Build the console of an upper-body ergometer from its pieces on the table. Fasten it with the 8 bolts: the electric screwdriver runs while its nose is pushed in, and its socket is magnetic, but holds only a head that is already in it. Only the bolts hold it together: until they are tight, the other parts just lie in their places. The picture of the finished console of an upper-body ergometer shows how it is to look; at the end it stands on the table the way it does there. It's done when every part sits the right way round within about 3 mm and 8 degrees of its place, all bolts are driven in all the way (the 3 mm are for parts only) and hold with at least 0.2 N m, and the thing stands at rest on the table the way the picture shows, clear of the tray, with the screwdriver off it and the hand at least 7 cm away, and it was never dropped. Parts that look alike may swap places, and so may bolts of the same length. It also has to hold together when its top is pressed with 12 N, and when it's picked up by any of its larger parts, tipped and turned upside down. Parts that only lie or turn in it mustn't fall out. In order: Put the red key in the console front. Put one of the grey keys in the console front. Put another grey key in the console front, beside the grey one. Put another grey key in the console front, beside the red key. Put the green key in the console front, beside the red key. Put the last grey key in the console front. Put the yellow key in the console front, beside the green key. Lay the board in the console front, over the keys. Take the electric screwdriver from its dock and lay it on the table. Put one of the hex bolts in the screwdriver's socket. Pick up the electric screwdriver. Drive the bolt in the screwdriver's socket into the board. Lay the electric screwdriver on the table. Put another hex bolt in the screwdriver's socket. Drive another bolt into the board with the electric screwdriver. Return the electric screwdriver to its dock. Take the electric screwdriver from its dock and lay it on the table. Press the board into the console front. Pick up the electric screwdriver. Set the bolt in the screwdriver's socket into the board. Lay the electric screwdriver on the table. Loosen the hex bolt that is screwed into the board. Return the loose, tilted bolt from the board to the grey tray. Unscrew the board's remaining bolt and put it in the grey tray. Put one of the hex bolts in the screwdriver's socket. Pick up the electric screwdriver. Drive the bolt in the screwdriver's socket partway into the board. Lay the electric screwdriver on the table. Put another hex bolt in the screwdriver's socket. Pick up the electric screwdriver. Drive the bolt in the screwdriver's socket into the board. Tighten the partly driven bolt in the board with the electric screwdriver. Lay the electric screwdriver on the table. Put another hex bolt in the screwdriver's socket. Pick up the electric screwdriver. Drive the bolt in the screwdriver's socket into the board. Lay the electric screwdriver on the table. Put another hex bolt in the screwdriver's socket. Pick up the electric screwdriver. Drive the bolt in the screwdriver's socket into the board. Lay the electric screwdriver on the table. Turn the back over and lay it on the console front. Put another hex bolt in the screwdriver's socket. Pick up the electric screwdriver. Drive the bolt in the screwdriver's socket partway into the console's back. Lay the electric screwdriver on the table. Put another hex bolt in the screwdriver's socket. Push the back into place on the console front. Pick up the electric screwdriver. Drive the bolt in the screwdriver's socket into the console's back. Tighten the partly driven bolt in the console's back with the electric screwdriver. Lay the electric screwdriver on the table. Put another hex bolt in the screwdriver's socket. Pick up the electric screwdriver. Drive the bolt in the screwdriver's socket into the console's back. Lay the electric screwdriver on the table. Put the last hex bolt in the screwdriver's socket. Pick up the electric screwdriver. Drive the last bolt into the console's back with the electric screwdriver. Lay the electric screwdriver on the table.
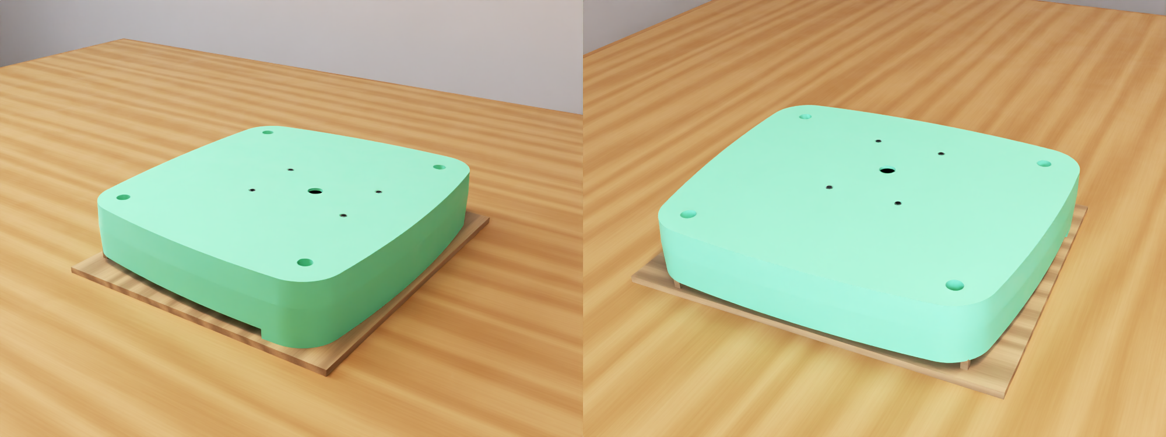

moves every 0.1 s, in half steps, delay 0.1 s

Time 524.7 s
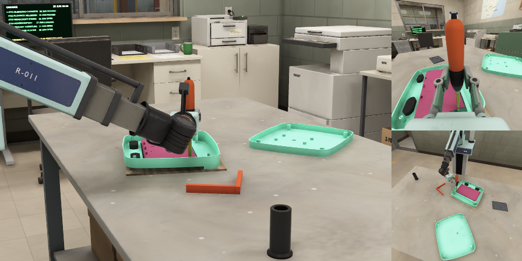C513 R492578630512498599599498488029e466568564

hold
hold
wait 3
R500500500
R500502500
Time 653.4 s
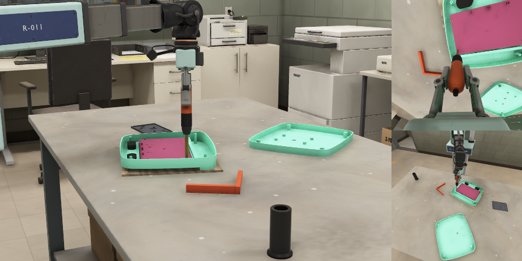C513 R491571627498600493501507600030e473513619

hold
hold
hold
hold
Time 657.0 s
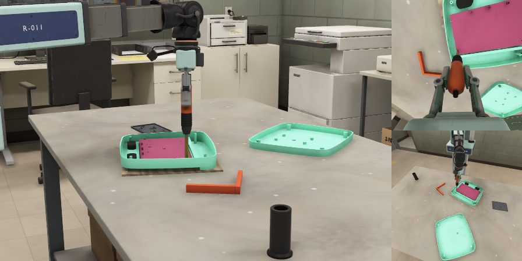C513 R491572628498600493501507600030e473513619

hold
hold
hold
hold
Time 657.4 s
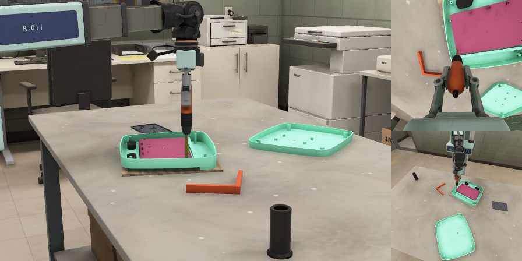C513 R491572628498600494501507600029e473513619

R503510507
R502512510496500501500
R502514510
R504516511495500504500
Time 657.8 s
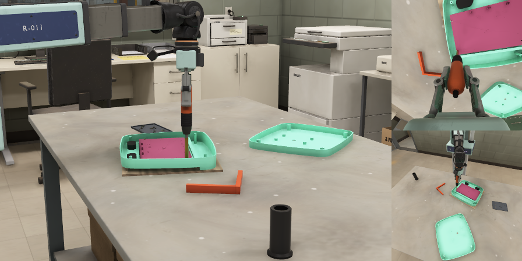C513 R491572628498600493501507600030e473514619

R504516511
R505518513495500504500
hold
R503516512494500502500
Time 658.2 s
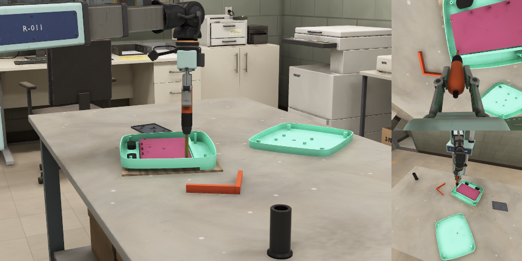C513 R491572628497600492501508600030e474514620

R504516511
R505516513495500504500
R506516515493500505500
R506516515
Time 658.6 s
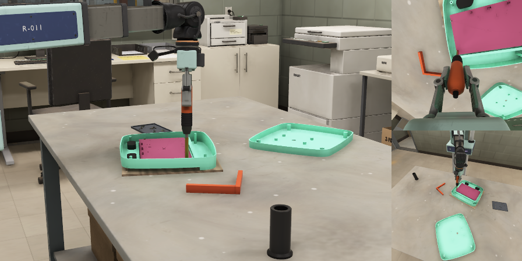C513 R491572629497600491501509600030e474514621

R506518515
hold
hold
hold
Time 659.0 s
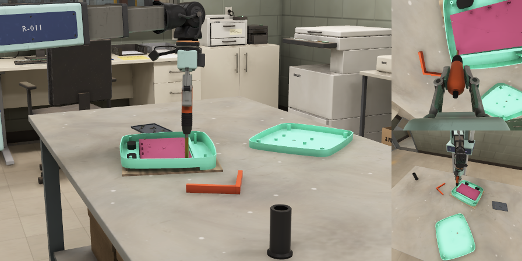C513 R491572629497599490501510600030e475514622

hold
hold
hold
hold
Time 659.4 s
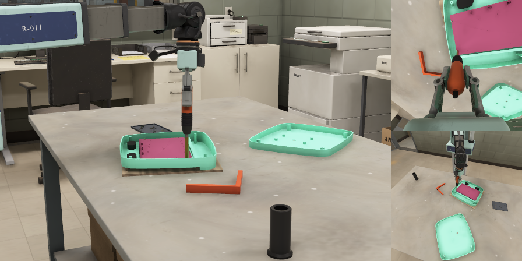C513 R491572629497599490500510599030e475514622

hold
hold
hold
hold
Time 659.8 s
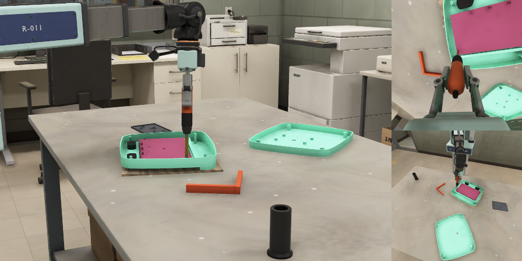C513 R491572629496599490500510599030e475514622

hold
hold
hold
hold
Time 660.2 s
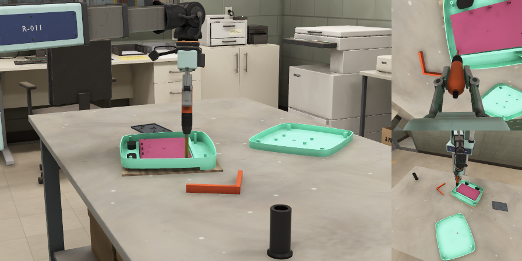C513 R491572629496599490500510600030e475514622

hold
hold
R505516513
hold
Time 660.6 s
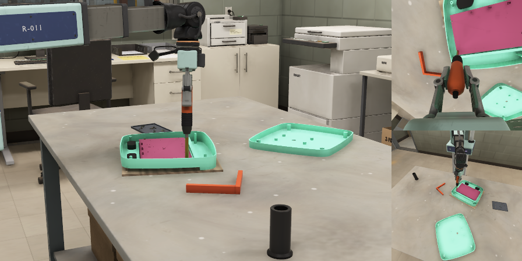C513 R491572629496599490500510600030e475514622

hold
hold
hold
hold
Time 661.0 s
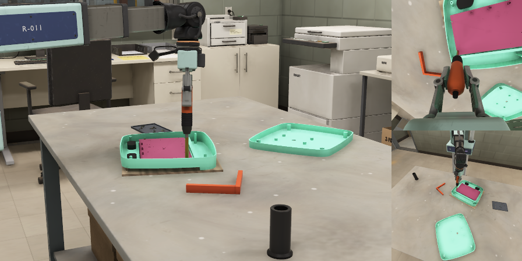C513 R491572629496599490501510600030e475514622

hold
hold
hold
hold
